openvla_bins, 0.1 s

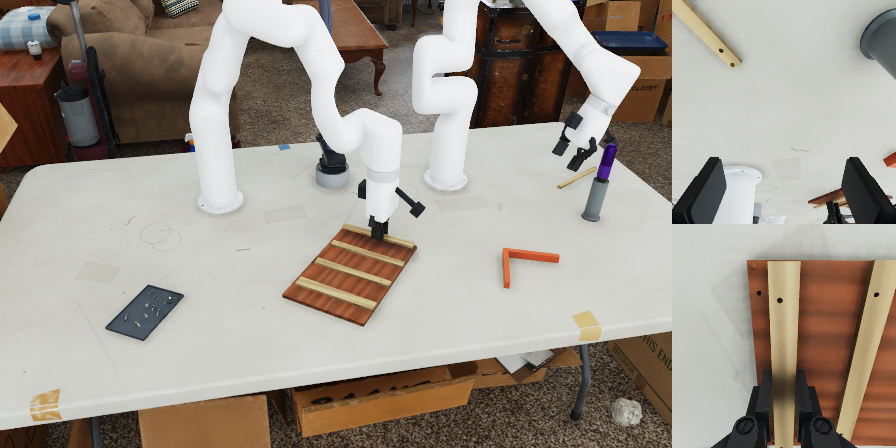R 109 10 1428, 0 83 56, -46 50 -73, 17. L 628 -179 1575, -38 80 46, 8 52 -85, 89. Camera 861, 0 -83 -56

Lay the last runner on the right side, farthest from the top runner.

128 128 128 128 128 128 0 143 125 140 128 144 123 254
